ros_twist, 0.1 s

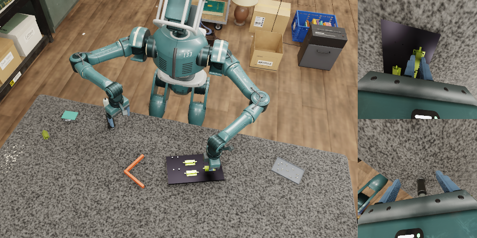R 421 -214 170, 0 0 -100, 86 -50 0, 92. L 524 278 69, 0 0 -100, 95 32 -1, 13. Base. Camera 1269 245 1359, -61 -11 -79, -22 97 3

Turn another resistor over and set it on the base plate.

right_twist: {linear: {x: 0.000, y: 0.000, z: 0.000}, angular: {x: 0.00, y: 0.00, z: 0.00}}
right_gripper: {position: 0.092}
left_twist: {linear: {x: 0.000, y: 0.000, z: 0.000}, angular: {x: 0.00, y: 0.00, z: 0.00}}
left_gripper: {position: 0.000}
cmd_vel: {linear: {x: 0.000, y: 0.000}, angular: {z: 0.00}}
